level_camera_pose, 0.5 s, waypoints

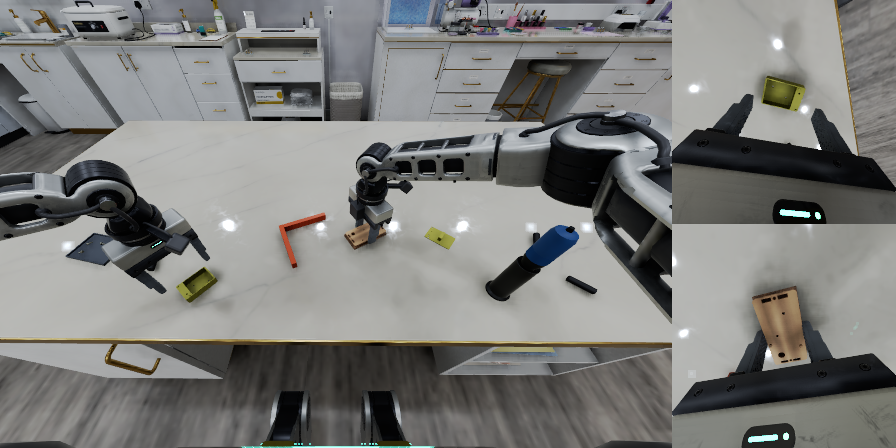R 78 453 383, 0 100 0, 49 0 -87, 49. L -310 398 234, 0 100 0, -61 0 -79, 82. Base. Head 0 48. Camera 1232, 0 74 67, 100 0 0
R520613346500600500549500413049 L423600308500600500439500421082 B500500500 E500500

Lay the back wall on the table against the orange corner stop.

R519609346500600500549500413039
